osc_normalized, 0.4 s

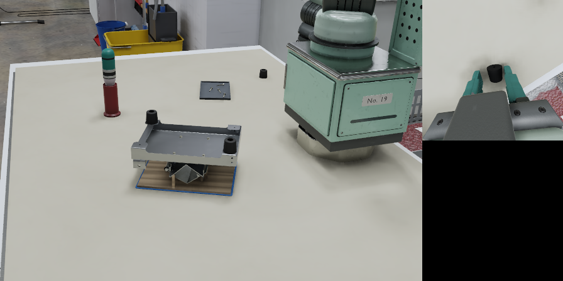R -79 -380 26, 14 -9 -99, -50 -87 0, 42. Camera 674 1009 591, -28 -85 -45, -95 31 2

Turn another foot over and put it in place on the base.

[-0.015, 0.008, -0.013, -0.228, -0.390, -0.010, 0.10]
